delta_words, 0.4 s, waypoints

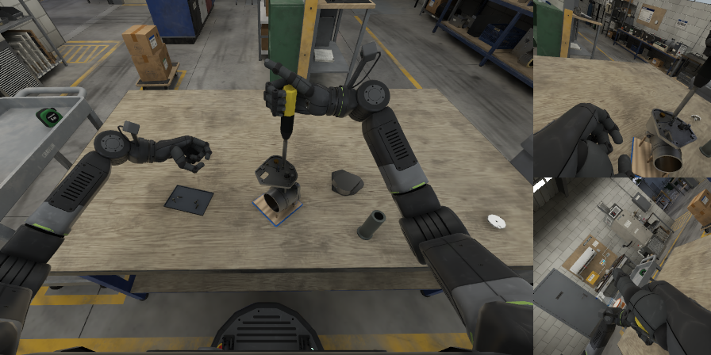R -2 246 394, -82 0 -57, -57 0 82, 0, tips 66 95 80, 22 47 75, 5 45 75, -12 45 75, -29 48 75. L -167 449 410, 78 56 -29, -35 0 -94, 6, tips 18 -32 106, 18 -63 107, 6 -43 74, -10 -40 66, -21 -39 60. Base. Head 0 50. Camera 1410, 0 78 63, 100 0 0

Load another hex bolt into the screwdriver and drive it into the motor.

R down 3 away 1 tipaway 0t499500501i500501497m500500496r500500497l500500499 L right 0 open 1t500500500i500500500m500500500r500500500l500500500 B500500500
